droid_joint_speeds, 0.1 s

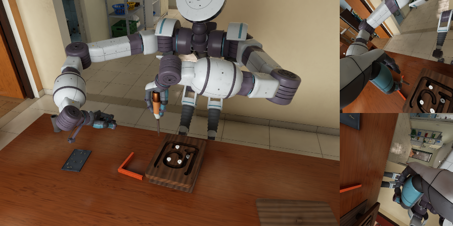R joints 117 57 -100 85 -39 115 -24, 591 -303 188, -37 82 -43, -86 -48 -18, 0, tips 24 50 133, 28 66 135, 9 55 83. L joints 120 27 -77 98 -62 80 126, 618 -84 327, 6 1 -100, 58 81 4, 25, tips 21 -33 153, 34 -77 154, 9 -78 154. Torso joints 401. Base. Camera 1540 242 971, -79 -23 -56, -27 96 -2

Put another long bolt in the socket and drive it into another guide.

[0.54, -0.03, -0.55, 0.01, -0.87, -0.25, -0.56, 1.00, 0.000, 0.000, 0.000, 0.000, 0.000, 0.000, 0.000, 0.000, 0.000, -0.08, 0.15, -0.04, -0.15, -0.03, 0.14, -0.30, 0.92, 0.000, 0.000, 0.000, 0.000, 0.000, 0.000, 0.000, 0.000, 0.000, -0.028, 0.000, 0.000, 0.00]
